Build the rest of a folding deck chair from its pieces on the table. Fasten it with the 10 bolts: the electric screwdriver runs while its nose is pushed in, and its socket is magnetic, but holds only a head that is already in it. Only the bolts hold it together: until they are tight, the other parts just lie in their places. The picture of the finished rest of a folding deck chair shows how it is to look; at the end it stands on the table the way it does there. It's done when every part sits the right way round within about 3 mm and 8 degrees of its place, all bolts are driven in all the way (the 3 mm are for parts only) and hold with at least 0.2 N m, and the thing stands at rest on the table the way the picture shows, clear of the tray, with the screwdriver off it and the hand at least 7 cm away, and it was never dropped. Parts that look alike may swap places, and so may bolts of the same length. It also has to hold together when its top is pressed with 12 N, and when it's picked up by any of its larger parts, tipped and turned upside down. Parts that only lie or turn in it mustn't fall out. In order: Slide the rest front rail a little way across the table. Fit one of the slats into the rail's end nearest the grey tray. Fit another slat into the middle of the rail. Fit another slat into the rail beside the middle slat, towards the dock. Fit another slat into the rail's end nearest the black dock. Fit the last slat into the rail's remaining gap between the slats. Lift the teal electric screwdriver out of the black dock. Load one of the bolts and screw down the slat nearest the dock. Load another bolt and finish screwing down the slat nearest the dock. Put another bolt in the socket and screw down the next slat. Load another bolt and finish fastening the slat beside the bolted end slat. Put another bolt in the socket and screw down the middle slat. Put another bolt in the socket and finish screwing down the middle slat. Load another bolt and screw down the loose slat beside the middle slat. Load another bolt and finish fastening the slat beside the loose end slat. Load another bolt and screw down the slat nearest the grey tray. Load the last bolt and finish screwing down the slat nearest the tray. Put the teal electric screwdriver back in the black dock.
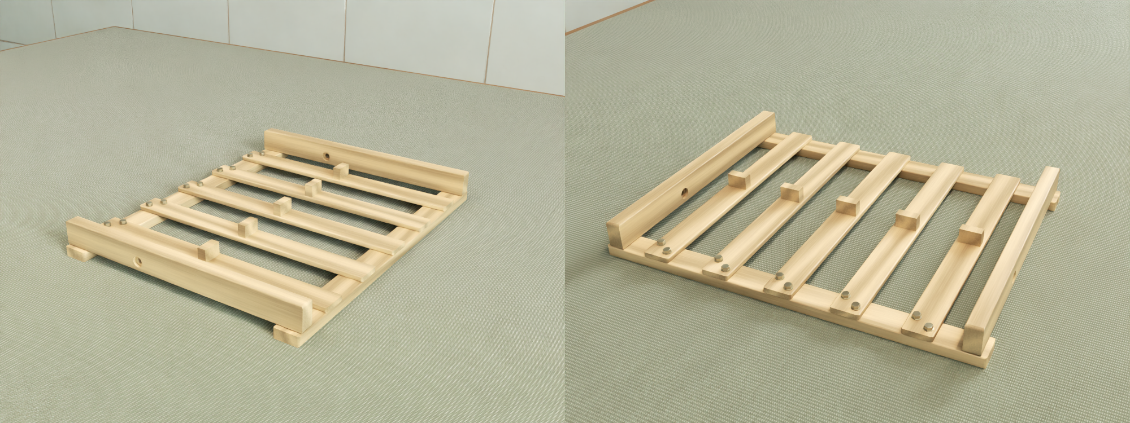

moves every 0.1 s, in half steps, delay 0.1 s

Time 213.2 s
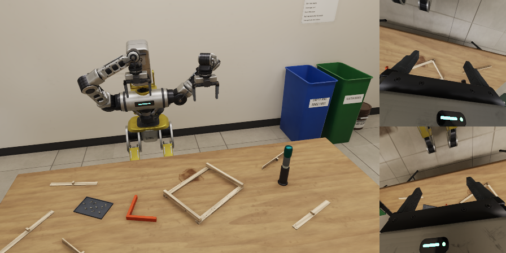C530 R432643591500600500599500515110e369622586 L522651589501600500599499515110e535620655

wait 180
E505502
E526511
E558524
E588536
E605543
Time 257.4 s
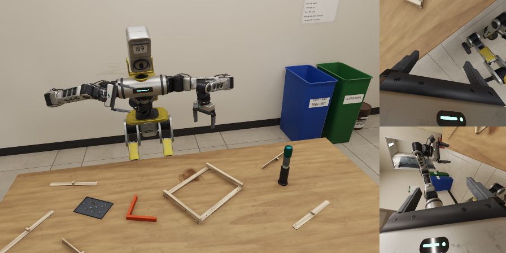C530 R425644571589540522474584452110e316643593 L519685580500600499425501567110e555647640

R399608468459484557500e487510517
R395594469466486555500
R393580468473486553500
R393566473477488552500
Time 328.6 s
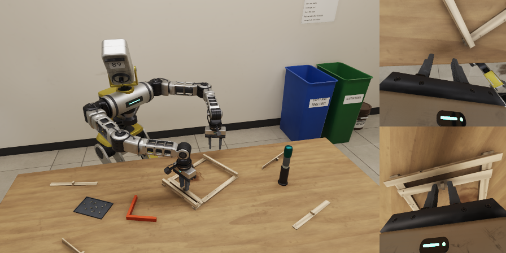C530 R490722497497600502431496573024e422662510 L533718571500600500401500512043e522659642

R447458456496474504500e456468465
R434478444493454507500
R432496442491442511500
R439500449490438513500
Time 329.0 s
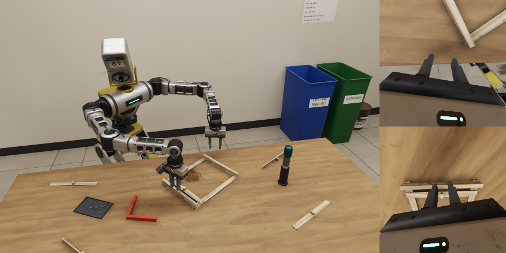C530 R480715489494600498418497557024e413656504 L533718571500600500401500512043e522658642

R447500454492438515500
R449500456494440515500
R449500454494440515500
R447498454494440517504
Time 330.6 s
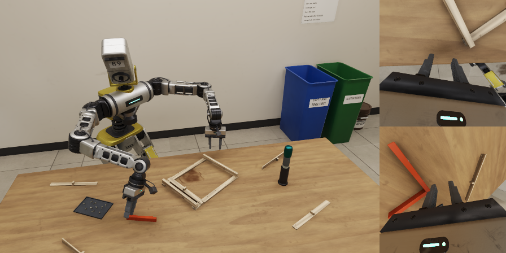C530 R432715448469585458483451414029e383651494 L533718571500600500401500512043e522658642

R449498454508448537500
R449500456508450537500
R449500456508452539500
R449498456509452541500
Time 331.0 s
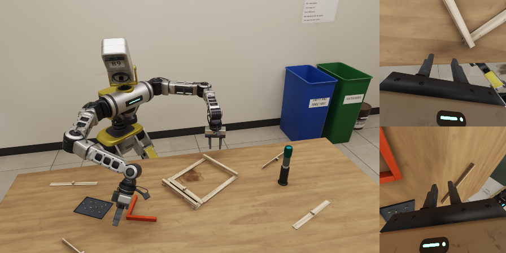C530 R422714439465580451524457413026e378650493 L533718571500600500401500512043e522658642

R447496456511452542500
R445496456511454542500
R439498449511458542500
R432498442511460542504
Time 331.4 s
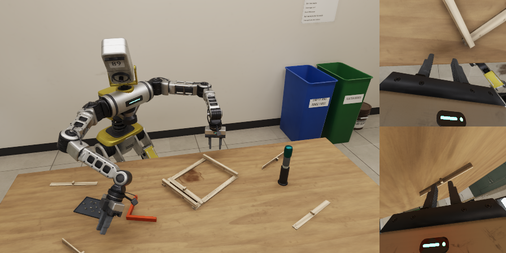C530 R409714428460571442568481429026e373649493 L533718571500600500401500512043e522658642

R434504446508470533500
R446514458504482519500
R469526472503492508497
R487532488
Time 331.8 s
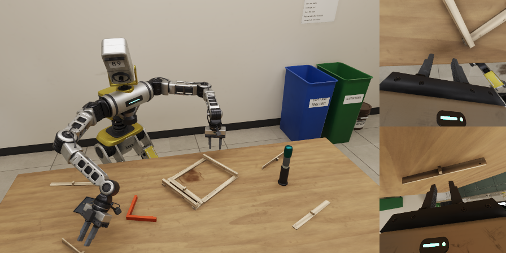C530 R396716417457566438582500443029e368651493 L533718571500600500401500512043e522658642

R498526498
hold
hold
hold
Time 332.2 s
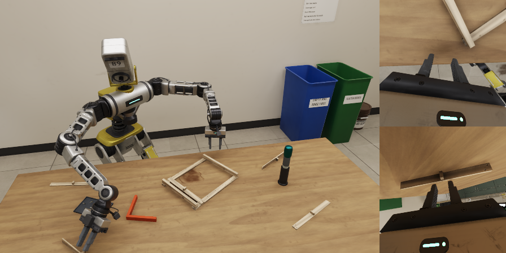C530 R395720416457566438582500443027e370653493 L533718571500600500401500512043e522658642

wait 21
R502508500
R502520500
R502530498
R500532498
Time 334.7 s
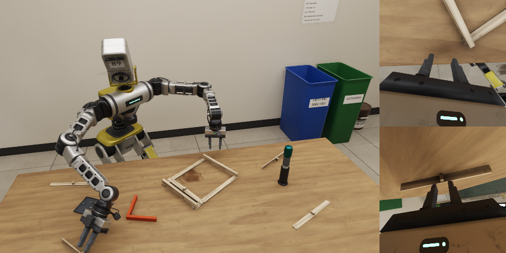C530 R396722417457566439582500443027e370654493 L533718571500600500401500512043e522658642

R500524500
R500514498
R500508500500500500473
hold
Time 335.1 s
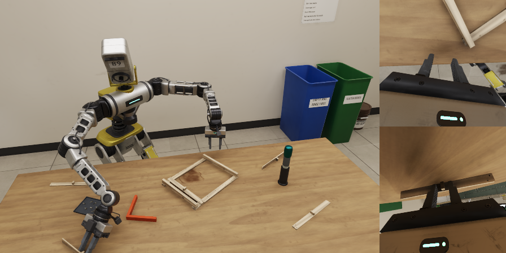C530 R396727416457566438582500443027e373656493 L533718571500600500401500512043e522658642

hold
hold
R500490500
R500472500
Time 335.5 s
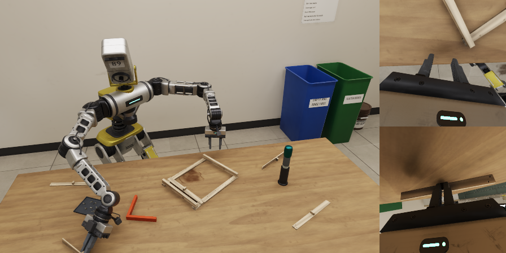C530 R396727416457566439582500443007e373657493 L533718571500600500401500512043e522658642

R509454507
R524440523502500498500
R546446541507500495500
R568470558515502490500
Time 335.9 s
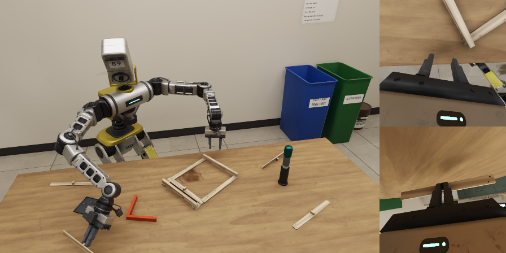C530 R399717420458568439582500443007e370652493 L533718571500600500401500512043e522658642

R583492570522504484500
R588502574529506479500
R588504576533506476500
R586504578535506474500
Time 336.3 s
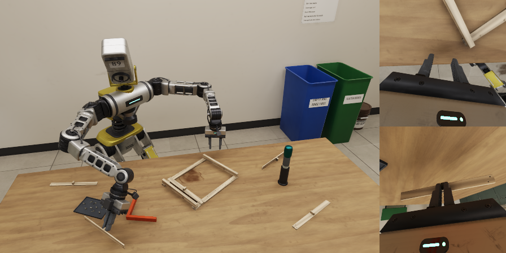C530 R417715435467582454580499441007e374649493 L533718571500600500401500512043e522658642

R586504578535506474500
R588502578535504472500e528496501
R588500578535504472500
R588498578535506472500
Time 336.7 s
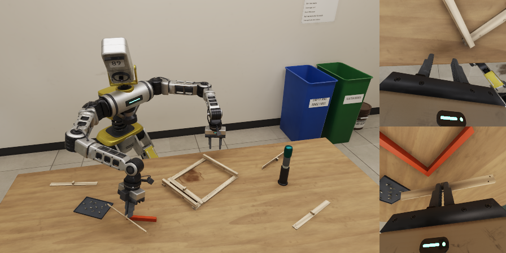C530 R436715452484596478578499438007e380649493 L533718571500600500401500512043e522658642

R588500578535506472500
R590496579534506470500
R590496579532506469500
R590496579532506469500
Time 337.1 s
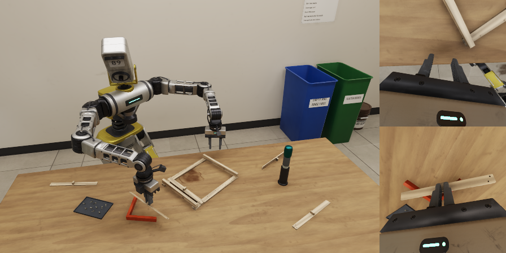C530 R456715469505600504575499434007e386651494 L533718571500600500401500512043e522658642

R592496577534504470500
R592494575534504470500
R590494575532506469500
R590492575530506469500e525526509
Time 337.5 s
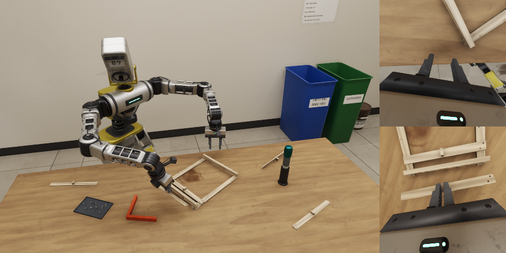C530 R476713486527592528572499431007e393656495 L533718571500600500401500512043e522658642

R590490577530506467500
R590488575530506469500
R586488572527506473500
R585492570523504476500
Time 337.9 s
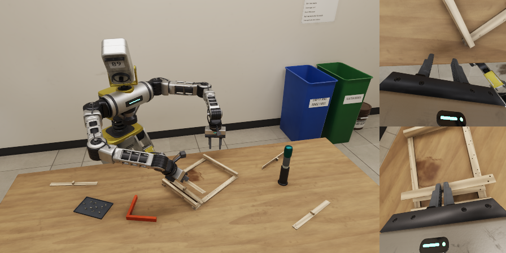C530 R493712501546578543569499428007e399663498 L533718571500600500401500512043e522659642

R572502560514502483500
R553516546507502489500
R533528530505502494500
R515538514
